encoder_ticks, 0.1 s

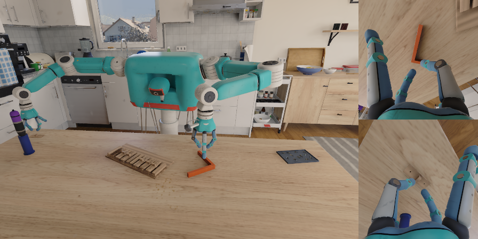R joints 43 92 -71 65 110 -64 -123, 360 -703 49, 0 0 -100, -21 98 0, 21, tips 0 -18 123, 96 0 109, 0 17 123, -93 0 111. L joints 71 73 -73 116 -91 80 -21, 413 300 124, 0 0 -100, 18 -98 0, 18, tips 0 15 123, 90 0 114, 0 -16 123, -96 0 109. Torso joints 405. Base. Camera 1090 404 535, -88 -27 -40, -28 96 -2
2538,3093,1240,2784,3304,1319,649,21,0,-18,123,96,0,109,0,17,123,-93,0,111,2859,2879,1223,3371,1009,2962,1805,18,0,15,123,90,0,114,0,-16,123,-96,0,109,405,0,0,2048

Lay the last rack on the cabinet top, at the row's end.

2526,3074,1239,2768,3303,1333,644,22,0,-18,123,97,0,108,0,17,123,-96,0,108,2859,2879,1223,3371,1009,2962,1805,18,0,16,123,94,0,110,0,-16,123,-96,0,109,405,0,0,2048
